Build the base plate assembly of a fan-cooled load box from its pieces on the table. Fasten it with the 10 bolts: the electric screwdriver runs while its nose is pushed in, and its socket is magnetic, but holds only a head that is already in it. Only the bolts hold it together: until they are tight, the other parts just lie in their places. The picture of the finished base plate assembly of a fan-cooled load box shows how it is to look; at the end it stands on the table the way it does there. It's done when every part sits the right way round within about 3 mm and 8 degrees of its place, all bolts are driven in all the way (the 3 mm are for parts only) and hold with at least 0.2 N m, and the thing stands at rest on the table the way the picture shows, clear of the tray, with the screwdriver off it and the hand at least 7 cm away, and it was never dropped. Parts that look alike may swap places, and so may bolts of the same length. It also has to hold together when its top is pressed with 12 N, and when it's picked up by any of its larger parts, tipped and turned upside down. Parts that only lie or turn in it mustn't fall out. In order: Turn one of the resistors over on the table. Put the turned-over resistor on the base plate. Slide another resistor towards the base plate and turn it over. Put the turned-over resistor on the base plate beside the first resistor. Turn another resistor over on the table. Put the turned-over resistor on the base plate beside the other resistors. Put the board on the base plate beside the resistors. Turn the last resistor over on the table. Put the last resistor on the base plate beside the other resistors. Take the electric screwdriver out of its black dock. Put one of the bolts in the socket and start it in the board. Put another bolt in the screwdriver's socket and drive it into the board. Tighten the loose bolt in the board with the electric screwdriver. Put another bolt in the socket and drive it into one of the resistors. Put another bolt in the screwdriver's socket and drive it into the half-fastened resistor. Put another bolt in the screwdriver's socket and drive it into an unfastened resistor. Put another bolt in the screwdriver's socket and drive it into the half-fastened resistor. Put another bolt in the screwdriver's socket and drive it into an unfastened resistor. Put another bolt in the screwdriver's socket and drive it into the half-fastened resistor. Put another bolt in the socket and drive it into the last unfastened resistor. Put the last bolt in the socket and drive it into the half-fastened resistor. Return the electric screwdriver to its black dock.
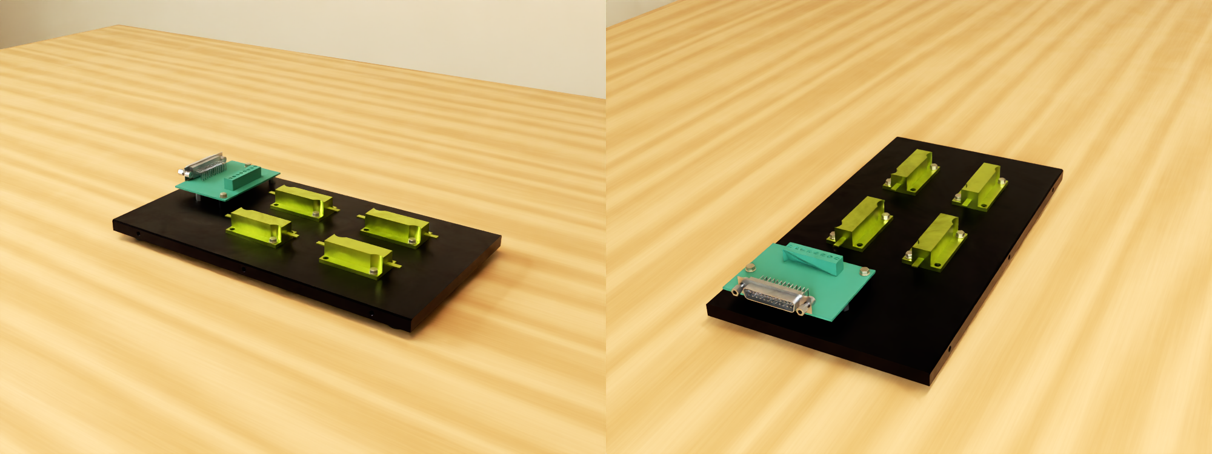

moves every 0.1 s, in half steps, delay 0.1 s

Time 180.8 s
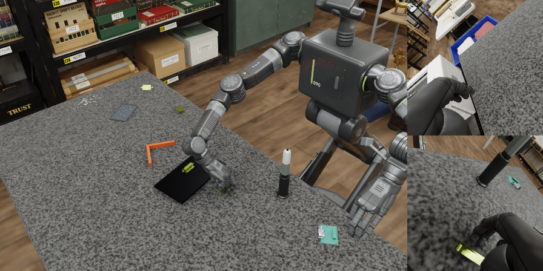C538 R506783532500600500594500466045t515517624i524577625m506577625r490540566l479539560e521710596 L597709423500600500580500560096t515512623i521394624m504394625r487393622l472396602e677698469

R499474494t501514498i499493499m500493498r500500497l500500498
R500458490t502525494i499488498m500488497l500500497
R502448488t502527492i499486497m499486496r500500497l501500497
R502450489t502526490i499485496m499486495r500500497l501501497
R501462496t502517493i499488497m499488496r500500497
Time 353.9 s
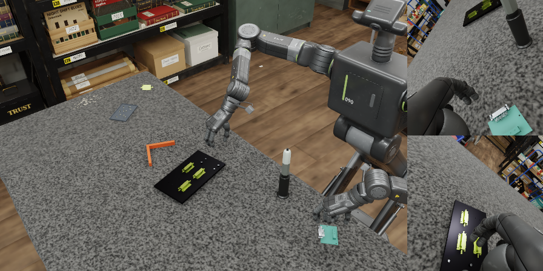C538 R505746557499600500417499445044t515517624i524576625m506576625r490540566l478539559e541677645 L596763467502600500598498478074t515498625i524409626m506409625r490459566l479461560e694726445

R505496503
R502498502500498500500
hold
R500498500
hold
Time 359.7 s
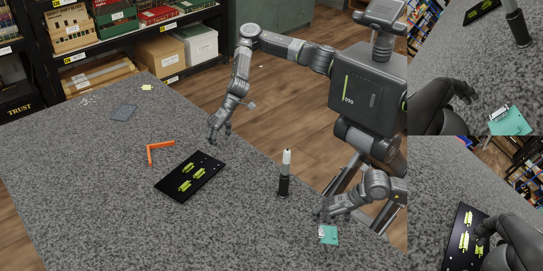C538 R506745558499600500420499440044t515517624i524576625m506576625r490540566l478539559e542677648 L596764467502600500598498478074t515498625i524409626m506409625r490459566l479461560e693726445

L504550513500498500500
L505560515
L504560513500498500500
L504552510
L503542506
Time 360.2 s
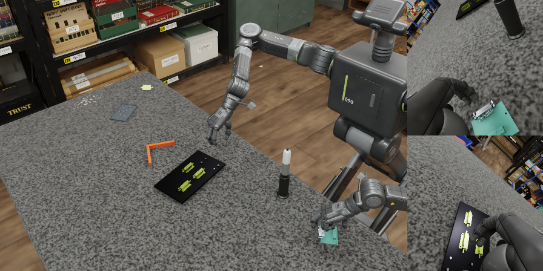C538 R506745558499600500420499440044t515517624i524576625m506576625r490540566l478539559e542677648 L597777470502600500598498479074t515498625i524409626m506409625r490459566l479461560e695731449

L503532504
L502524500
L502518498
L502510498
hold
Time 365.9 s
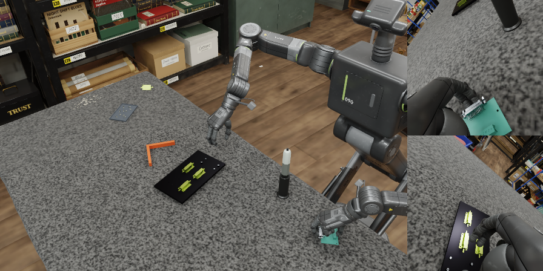C538 R506745558499600500420499440044t515517624i524576625m506576625r490540566l478539559e542677648 L597784471501600500598499479052t515486624i524419625m506420625r490458556l478458551e696734451

L498434498m500505499
L500414500
L503402504
L503396504
L502392500
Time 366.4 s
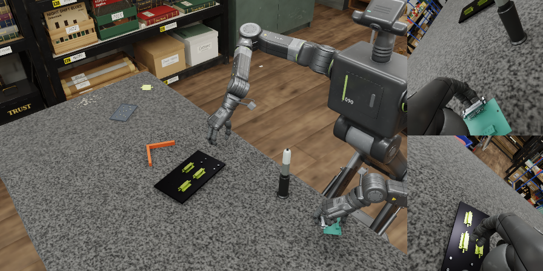C538 R506745558499600500420499440044t515517624i524576625m506576625r490540566l478539559e542677648 L597768471502600500598498479052t515487624i524420625m506420625r490458556l478458551e694729447

L499394496
L501396496
L501396496
L499394496
L500392498
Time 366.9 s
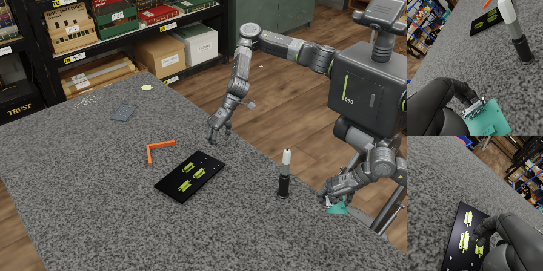C538 R506745558499600500420499440044t515517624i524576625m506576625r490540566l478539559e542677648 L597742470502600500598498480052t515487624i524420625m506420625r490458556l478458551e689720441

L502392500
L502396500
L500406502
L500428502
L502450500
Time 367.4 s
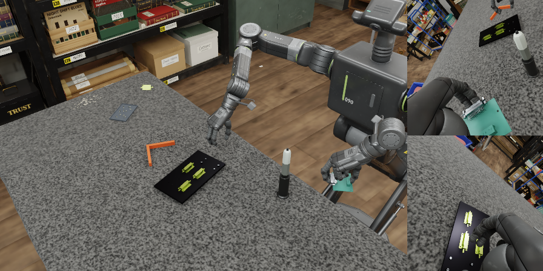C538 R506745558499600500420499440044t515517624i524576625m506576625r490540566l478539559e542677648 L597715470502600500598498480052t515487624i524420625m506420625r490458556l478458551e677710437

L502472500t499490499
hold
hold
Lt501490499
hold
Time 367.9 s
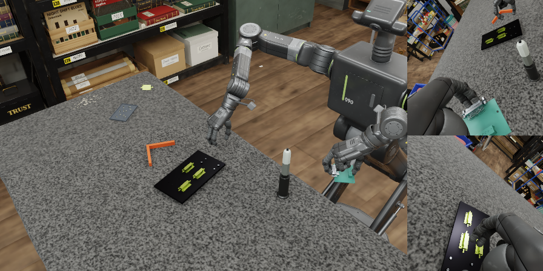C538 R506745558500600500420499440044t515517624i524576625m506576625r490540566l478539559e542677648 L597709470502600500598498479052t514486624i524420625m506420625r490458556l478458551e674707436

L502498500
hold
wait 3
B500497500
B500490500
B500482500
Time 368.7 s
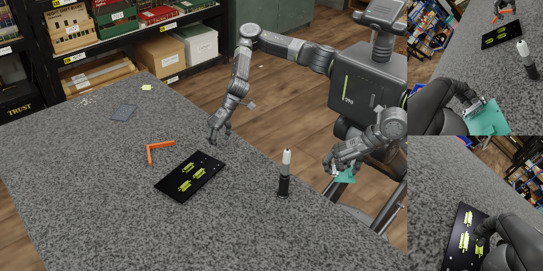C538 R506745558499600500420499440044t515517624i524576625m506576625r490540566l478539559e542677648 L597709470502600500598498479052t514486624i524420625m506420625r490458556l478458551e674707436

B500474500
B500466500
B500460501
B499454501
B499449501
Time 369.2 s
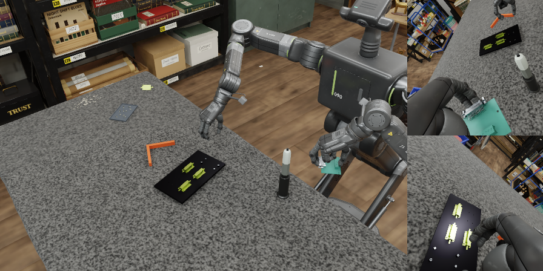C538 R497745570499600500420499440044t515517624i524576625m506576625r490540566l478539559e533677660 L588709482502600500598498480052t514486624i524420625m506420625r490458556l478458551e665707448

B500445500
B500441500
B499437501
B499435501
B500433501
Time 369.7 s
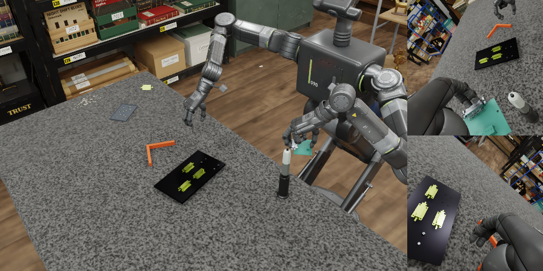C538 R479745594499600500420499440044t515517624i524576625m506576625r490540566l478539559e515677684 L570709506502600500598498480052t514486624i524420625m506420625r490458556l478458551e647707473

B500433501
B500434501
B499436500
B499439500
Lt502490499 B500442501
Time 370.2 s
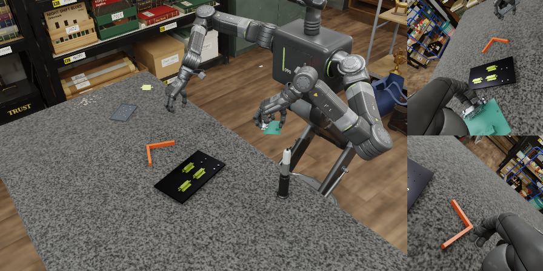C538 R458745622500600500420499440044t515517624i524576625m506576625r490540566l478539559e494677712 L549709535502600500598498480052t514486624i524420625m506420625r490458556l478458551e627707501

B500449501
B500453500
Lt500490499 B500459500
B500466501
B499473501
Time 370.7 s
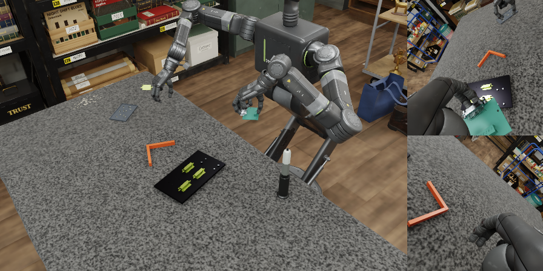C538 R441745644500600500420499440044t515517624i524576625m506576625r490540566l478539559e477677734 L533709557502600500598498480052t516487624i524420625m506420625r490458556l478458551e611707523

B499480500
B500487500
hold
hold
hold
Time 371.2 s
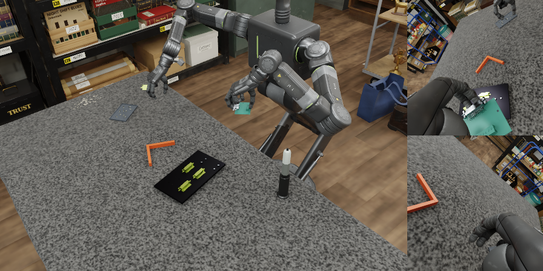C538 R436745651500600500420499439044t515517624i524576625m506576625r490540566l478539559e471677741 L527709564502600500598498480052t515486624i524420625m506420625r490458556l478458551e605707531

hold
hold
hold
hold
hold
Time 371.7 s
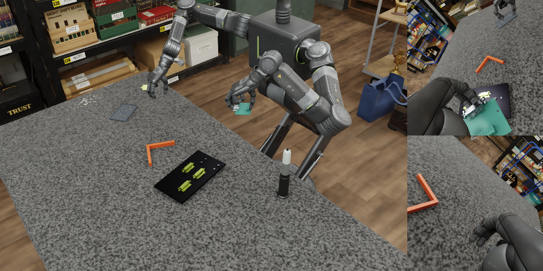C538 R436745651500600500420499439044t515517624i524576625m506576625r490540566l478539559e471677741 L528709564502600500598498480052t515486624i524420625m506420625r490458556l478458551e605707530

Lm501505499
hold
hold
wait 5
Li500505499m499505499
L498502500500504500500t500489499
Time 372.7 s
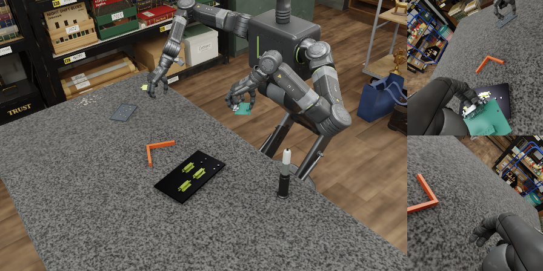C538 R436745651500600500420499439044t515517624i524576625m506576625r490540566l478539559e471677741 L528709564502600500598498480052t515487624i524420625m507420625r490458556l478458551e605707530

L496508501500510500500
L492518501500520500500
L488526502500528500500
L484534503500534500500
L482536503500538502500
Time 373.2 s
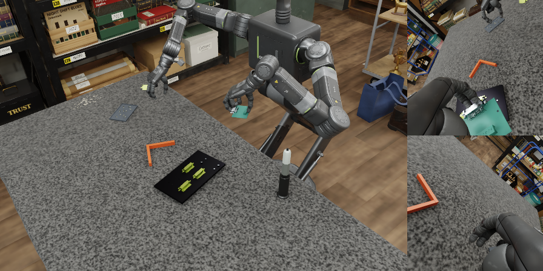C538 R436745651499600500420499439044t515517624i524576625m506576625r490540566l478539559e471677741 L525713564502600499594498465051t515486624i524420625m506420625r490458556l478458551e604709531

L482538503500538502500
L482538503500540500500
L480538501500540500500
L480536501500538500500
L480538501500538500500
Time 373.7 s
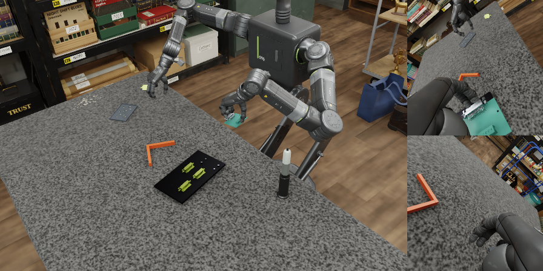C538 R436745651500600500420499439044t515517624i524576625m506576625r490540566l478539559e471677741 L520723564502600499577498436051t515486624i524420625m506420625r490458556l478458551e600715533

L480538503500540500500
L482538503500540500500
L483538505500540502500
L482538503500540502500
L482536503500540500500
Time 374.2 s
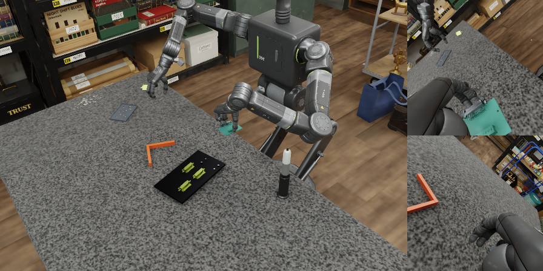C538 R436745651500600500420499439044t515517624i524576625m506576625r490540566l478539559e471677741 L515733565501600499550499413051t515486624i524420625m506420625r490458556l478458551e592719536

L482534503498540500500
L482536503498540500500
L482536503500538500500t501489499
L482534501500538500500
L482534499500540500500e459488511
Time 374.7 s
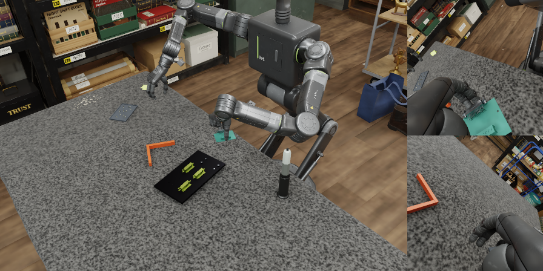C538 R436745651500600500420499439044t515517624i524576625m506576625r490540566l478539559e471677741 L509743566501600499517499401051t515486624i524420625m506420625r490458556l478458551e582721540

L482534499498540502500e461480509
L482536501500538502500
L482536501500538500500e458482513
L482540501500540500500e456478514
L482538499498540500500e456474514
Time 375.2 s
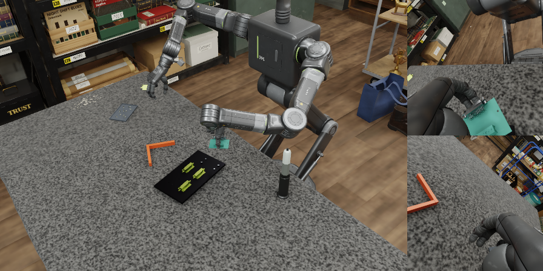C538 R436745651500600500420500439044t515517624i524576625m506576625r490540566l478539559e471677741 L504753566501600499482499402051t515486624i524420625m506420625r490458556l478458551e572718544

L482536501500540502500e455476520
L484536501500540500500
L482534501500540500500
L482538503498538500500e451488535
L484546501498534502500
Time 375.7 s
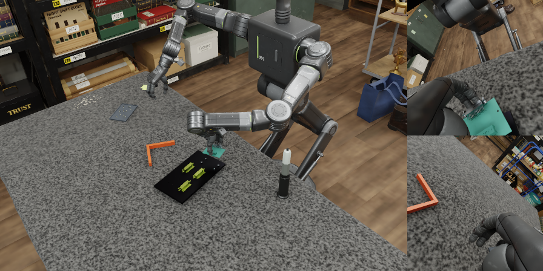C538 R436745651500600500420499439044t515517624i524576625m506576625r490540566l478539559e471677741 L499763566501600499449499414051t515486624i524420625m506420625r490458556l478458551e560713549

L488554500498528502500e463498535
L496550499500516500500
L500536498500506500500
L502518498
L502504500
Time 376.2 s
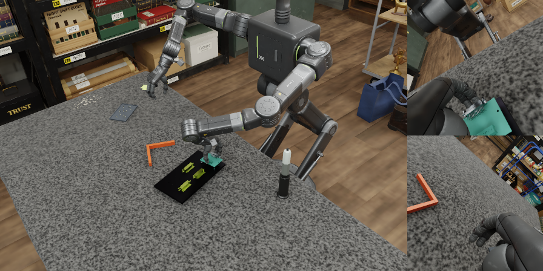C538 R436745651500600500420499439044t515517624i524576625m506576625r490540566l478539559e471677741 L496774566500600499436499423051t515486624i524420625m506420625r490458556l478458551e552713557

hold
hold
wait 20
Li499505499
hold
Li499505500
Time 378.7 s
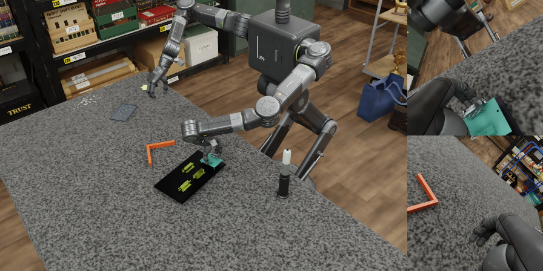C538 R436745651500600500420499439044t515517624i524576625m506576625r490540566l478539559e471677741 L496775566500600499436499423051t515486624i524420625m506420625r490458556l478458551e552713557

hold
hold
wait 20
L502500500
L501504504
L501510506t500489499
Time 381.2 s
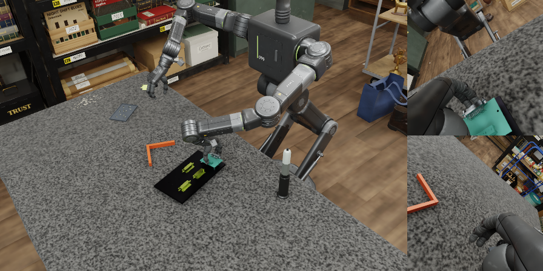C538 R436745651500600500420499439044t515517624i524576625m506576625r490540566l478539559e471677741 L496775566500600499436499423051t515486624i523420625m506420625r490458556l478458551e552713557

L501512506502500502500
L503512504
L502508502
hold
hold
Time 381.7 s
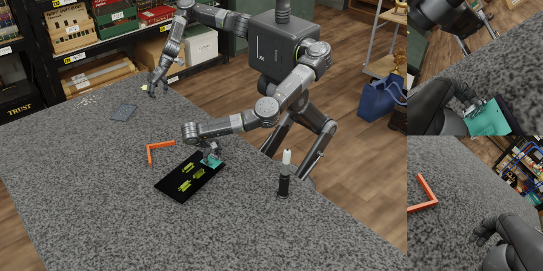C538 R436745651500600500420499439044t515517624i524576625m506576625r490540566l478539559e471677741 L496778567499600500436499423051t515486624i523420625m506420625r490458556l478458551e552715558

L502498500
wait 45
L504496499
L504494499
hold
L502494500
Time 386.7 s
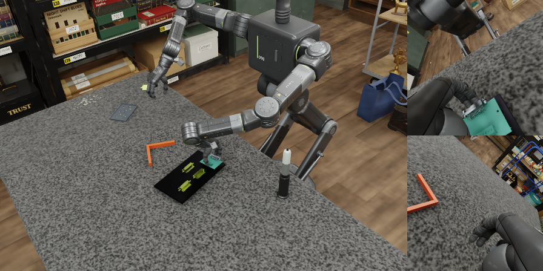C538 R436745651500600500420499439044t515517624i524576625m506576625r490540566l478539559e471677741 L496778567499600500436499423051t515486624i523420625m506420625r490458556l478458551e552715558

L504496497
hold
hold
L504500499
L502502500
